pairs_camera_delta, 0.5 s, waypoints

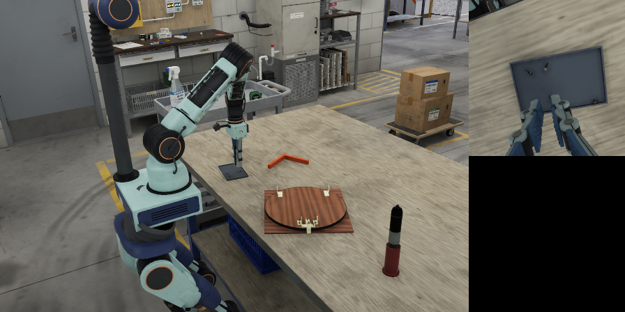R 16 23 1921, 6 91 41, -37 -36 86, 14. Base. Camera 1635, -6 -91 -41

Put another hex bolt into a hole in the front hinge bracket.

position x=-2 y=-1 z=+3 rotation rx=+0.4 ry=-1.0 rz=-0.4 | base forward=+0 left=+0 turn_left=+0.0
